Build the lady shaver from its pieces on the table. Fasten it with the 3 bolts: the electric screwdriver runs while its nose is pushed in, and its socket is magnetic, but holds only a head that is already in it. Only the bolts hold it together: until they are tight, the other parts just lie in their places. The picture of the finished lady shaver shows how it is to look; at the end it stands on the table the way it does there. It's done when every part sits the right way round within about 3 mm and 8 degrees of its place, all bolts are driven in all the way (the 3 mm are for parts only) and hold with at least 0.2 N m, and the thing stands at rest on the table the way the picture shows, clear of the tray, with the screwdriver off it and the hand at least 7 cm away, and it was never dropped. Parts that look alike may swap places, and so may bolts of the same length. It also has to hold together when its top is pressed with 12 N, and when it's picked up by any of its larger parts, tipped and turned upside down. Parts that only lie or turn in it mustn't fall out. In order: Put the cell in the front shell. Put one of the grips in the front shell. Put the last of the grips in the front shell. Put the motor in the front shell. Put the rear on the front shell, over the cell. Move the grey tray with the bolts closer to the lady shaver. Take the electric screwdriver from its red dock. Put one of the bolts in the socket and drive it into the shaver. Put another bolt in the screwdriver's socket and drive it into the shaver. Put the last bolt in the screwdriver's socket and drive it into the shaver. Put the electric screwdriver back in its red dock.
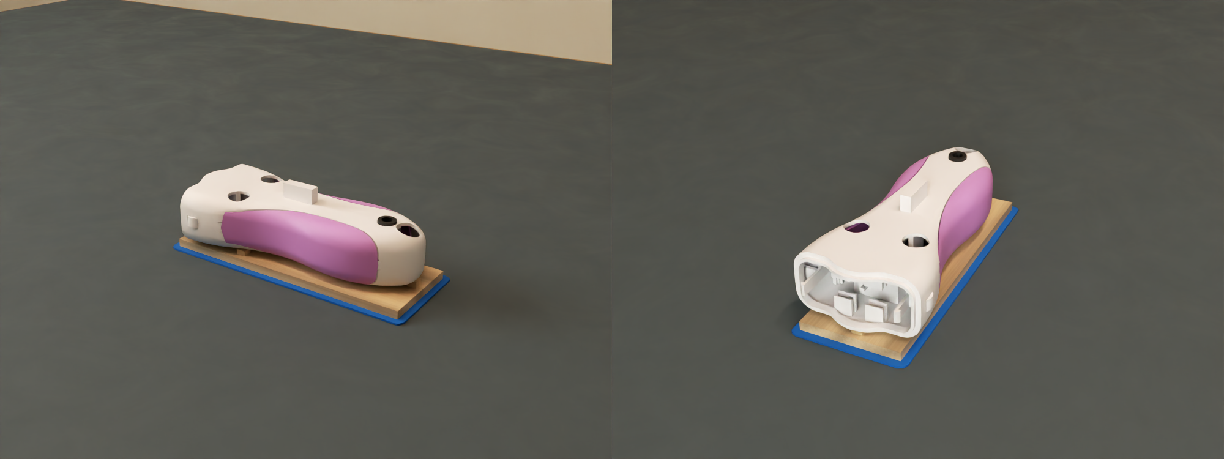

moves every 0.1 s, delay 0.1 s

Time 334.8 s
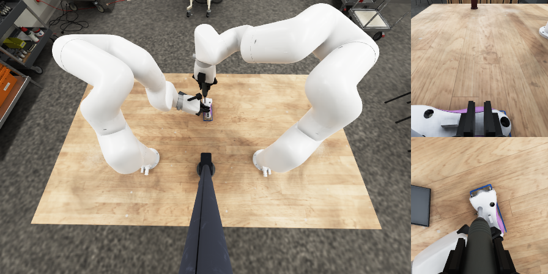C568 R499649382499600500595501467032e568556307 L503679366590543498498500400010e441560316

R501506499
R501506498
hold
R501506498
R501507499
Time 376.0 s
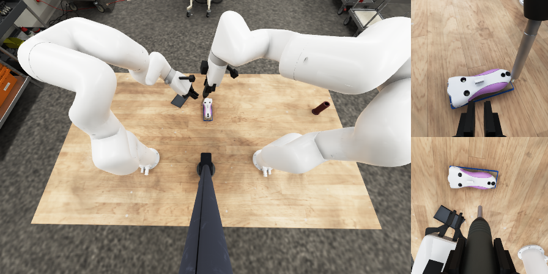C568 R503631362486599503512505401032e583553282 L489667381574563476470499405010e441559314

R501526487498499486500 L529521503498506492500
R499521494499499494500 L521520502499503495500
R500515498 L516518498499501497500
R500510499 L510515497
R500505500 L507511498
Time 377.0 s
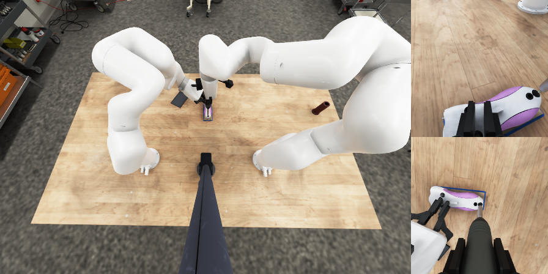C568 R503642358499600501514501401032e579553287 L502679381577556470464500407010e455570323

hold
hold
hold
hold
hold
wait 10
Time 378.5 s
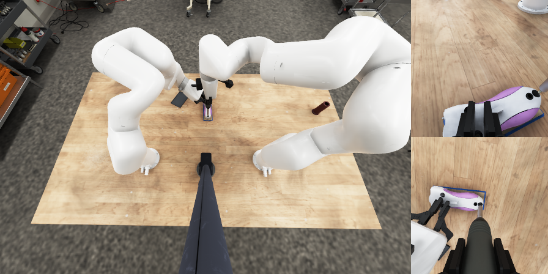C568 R503642358499600501514501401032e579553287 L502679381577556470464500407010e455570323

hold
hold
hold
hold
hold
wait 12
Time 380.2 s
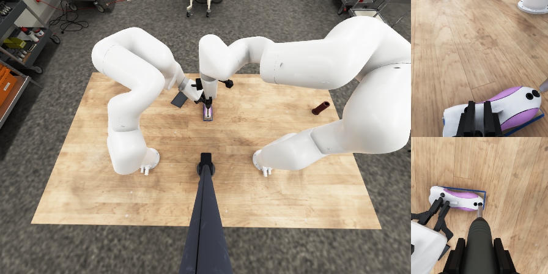C568 R503642358499600501514501401032e579553287 L502679381577556470464500407010e455570323

hold
hold
hold
hold
hold
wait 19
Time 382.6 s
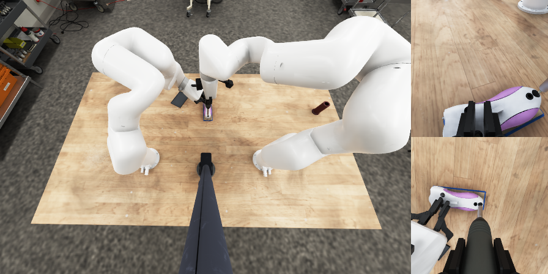C568 R503642358499600501514501401032e579553287 L502679381577556470464500407010e455570323

hold
R500501500500500499500
R500503500500499499500
R500505500
R499505501
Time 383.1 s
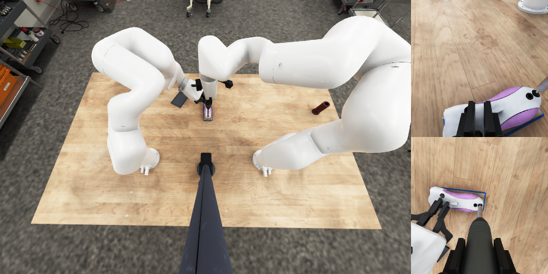C568 R503644358500600501514501401032e579553288 L502679381577556470464500407010e455570323

R499505500
R500504499
R500504500
R500503501
R500502501
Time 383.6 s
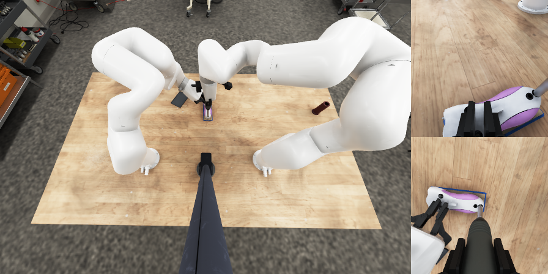C568 R503646358500600501514501401032e578553289 L502679381577556470464500407010e455570323

R500501501
R500500500
R500501499
hold
R500499500 L500500500
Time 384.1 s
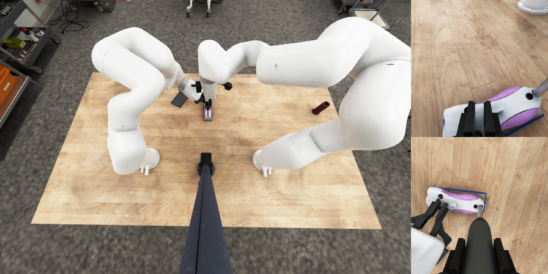C568 R503647358500600501514501401032e578553289 L502679381577556470464500407010e455570323

hold
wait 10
R500499499
R501500498
R502500498
R501500501
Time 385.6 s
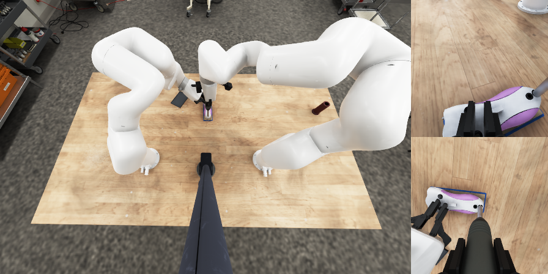C568 R504647358500600501514501401032e579553288 L502679381577556470464500407010e455570323

R500499503
R499500502
R498499500
R498498497
R500498496
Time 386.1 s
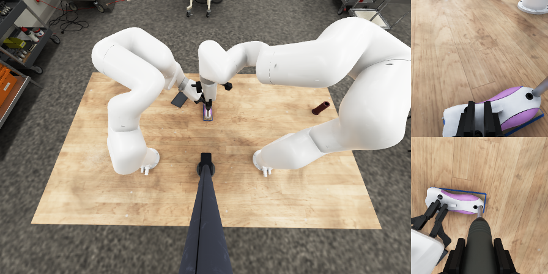C568 R503647358500600501514501401032e578553289 L502679381577556470464500407010e455570323

hold
R501500501
R501500503
R500500504
R500499501
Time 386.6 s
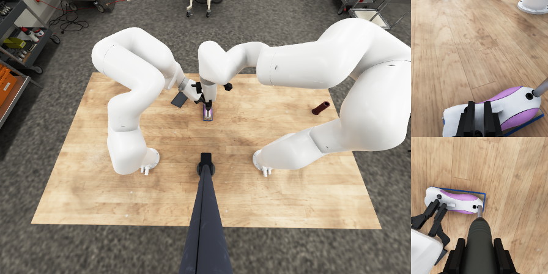C568 R504647358500600501514501401032e578553289 L502679381577556470464500407010e455570323

R500500499
R500501499
R500503499
R500503500
R499503500
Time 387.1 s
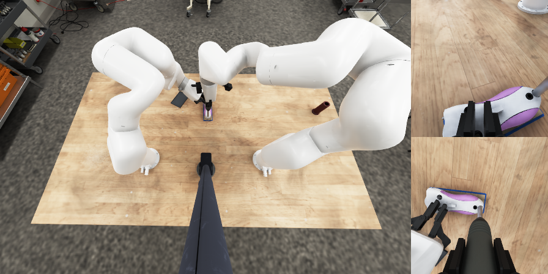C568 R503648358500600501514501401032e578553289 L502679381577556470464500407010e455570323

R499503500
R500503500
R500499500
hold
hold
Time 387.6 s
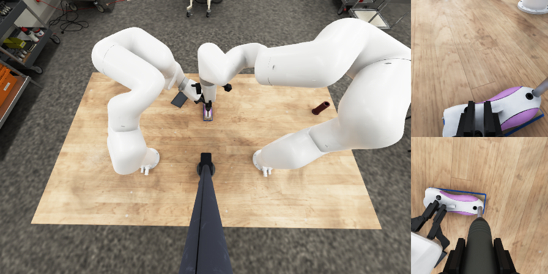C568 R503649358501600501514501401032e578553289 L502679381577556470464500407010e455570323

hold
hold
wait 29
R501501500
R502504499
R502506499
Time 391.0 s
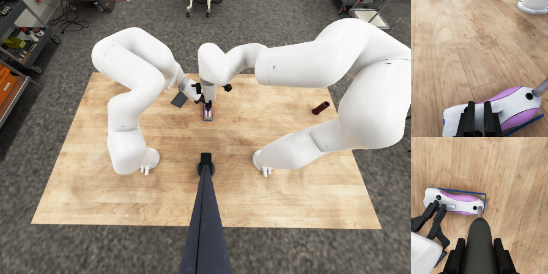C568 R503649358500600501515501401032e578553289 L502679381577556470464500407010e455570323

R502507499
hold
R502506498
hold
R503506498
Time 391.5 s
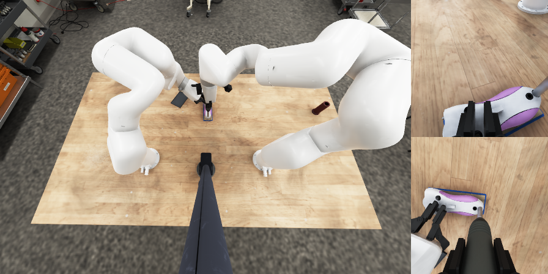C568 R504650358500600501514501401032e578553289 L502679381577556470464500407010e455570323

hold
hold
R502506499
R502507498
hold
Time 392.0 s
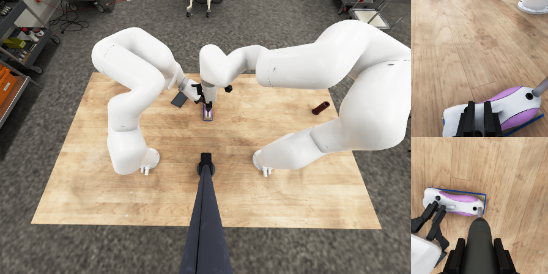C568 R504650358499600502514502401032e578553289 L502679381577556470464500407010e455570323

hold
hold
R502507499
hold
hold
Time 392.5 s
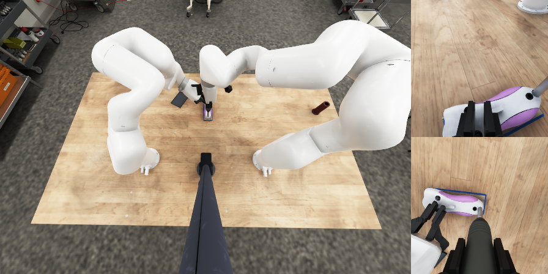C568 R504650358500600502515502401032e578553289 L502679381577556470464500407010e455570323

hold
R502507498
hold
hold
hold
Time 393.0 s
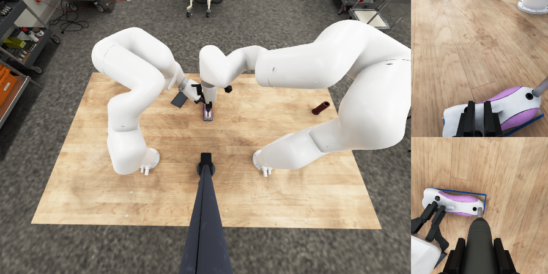C568 R504650358500600502514502401032e578553289 L502679381577556470464500407010e455570323

hold
R502507499
hold
hold
hold
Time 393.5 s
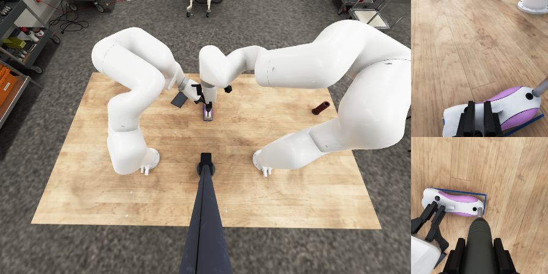C568 R504651358500600501515501401032e578553289 L502679381577556470464500407010e455570323

R502507498
hold
hold
hold
hold
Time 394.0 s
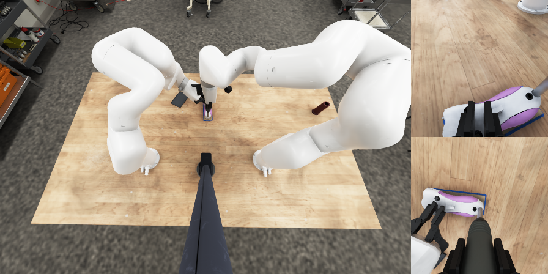C568 R504651358500600502514502401032e578553289 L502679381577556470464500407010e455570323

hold
R502507499
hold
hold
hold
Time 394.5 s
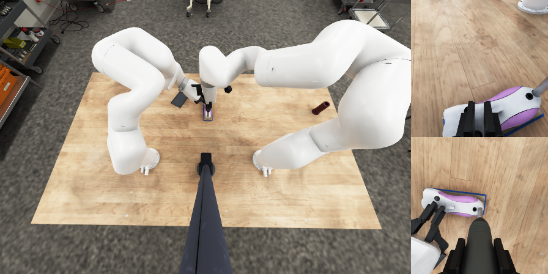C568 R504651358500600501515501401032e578553290 L502679381577556470464500407010e455570323

R503507498
hold
hold
hold
R502507498
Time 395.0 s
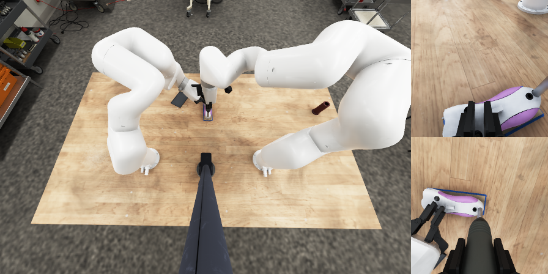C568 R504651358499600502514502401032e578553289 L502679381577556470464500407010e455570323

hold
hold
R502507499
hold
hold
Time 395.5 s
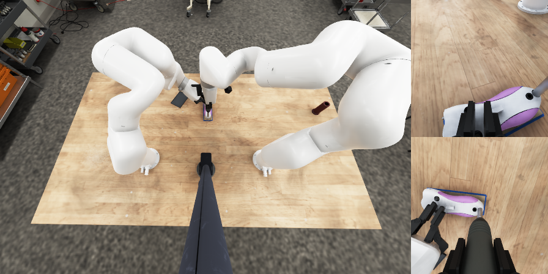C568 R504651358500600502515502401032e578553290 L502679381577556470464500407010e455570323

hold
hold
hold
hold
hold
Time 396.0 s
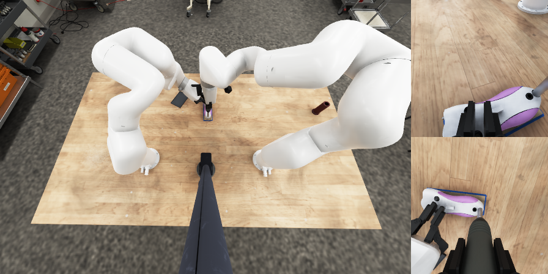C568 R504651358500600501515501401032e578553290 L502679381577556470464500407010e455570323

hold
hold
hold
Re495500497
hold
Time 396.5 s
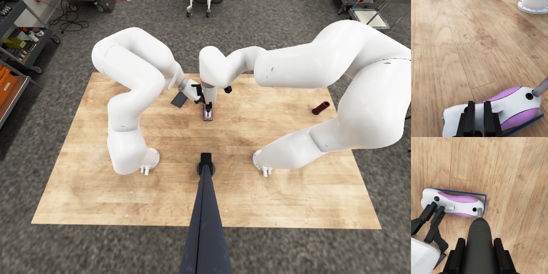C568 R504651358500600501515501401032e577553289 L502679381577556470464500407010e455570323

R502507498
hold
hold
hold
R503506499 L502502499
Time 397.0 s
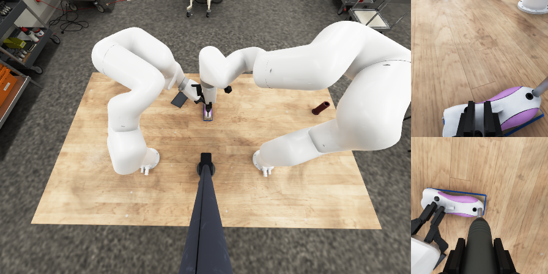C568 R504651358500600501514501401032e577553289 L502679381577556470464500407010e455570323

R502505499
R501504499 L503503498
R501502499 L503504498
R501500500
R500497500
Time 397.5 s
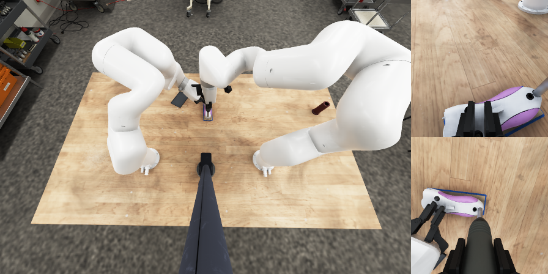C568 R504651358500600501514501401032e577553288 L502679381577556470464500407010e455570323

R500493500
R500487500
R499481500
R500485499
R500493499
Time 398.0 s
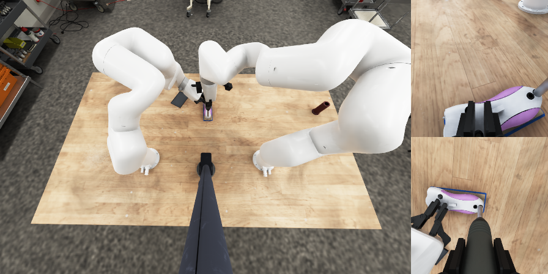C568 R503645358500600501514501401032e578553286 L502679381577556470464500407010e455570323

hold
hold
hold
hold
hold
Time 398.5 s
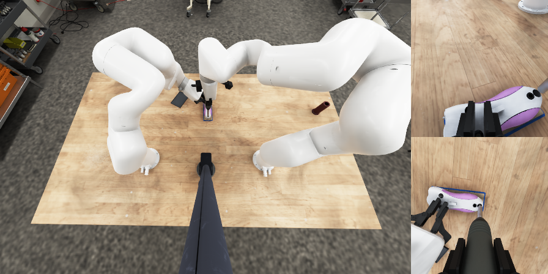C568 R503644358500600501514501401032e578553286 L502679381577556470464500407010e455570323

hold
hold
hold
hold
hold
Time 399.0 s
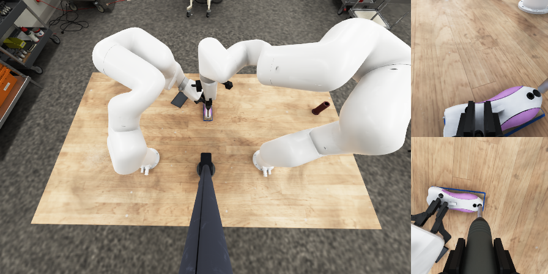C568 R503644358500600501514501401032e578553286 L502679381577556470464500407010e455570323

hold
hold
hold
hold
hold
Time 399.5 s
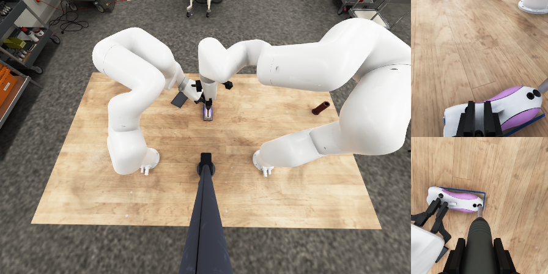C568 R503644358500600501514501401032e578553286 L502679381577556470464500407010e455570323

hold
hold
hold
hold
hold
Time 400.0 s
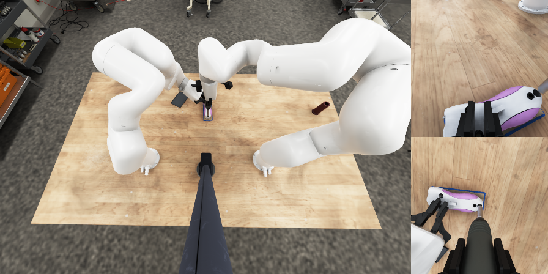C568 R503644358500600501514501401032e578553286 L502679381577556470464500407010e455570323

hold
hold
hold
hold
hold
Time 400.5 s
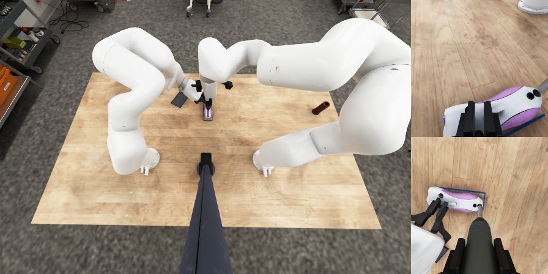C568 R503644358500600501514501401032e578553286 L502679381577556470464500407010e455570323

hold
hold
hold
hold
hold
